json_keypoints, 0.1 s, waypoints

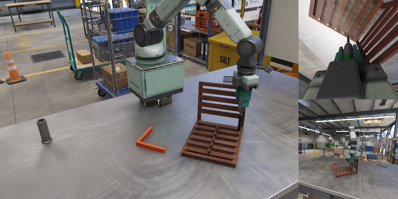R 521 107 174, -1 -1 -100, -98 18 1, 30. Camera 1164 -625 656, -80 40 -44, 47 88 -6
{"arm": {"points": [521.9, 108.3, 293.6, 545.3, 102.1, 173.5, 496.6, 111.2, 173.7]}}

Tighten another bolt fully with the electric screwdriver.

{"arm": {"points": [522.5, 108.1, 294.5, 530.8, 103.4, 174.4, 511.9, 109.9, 174.5]}}
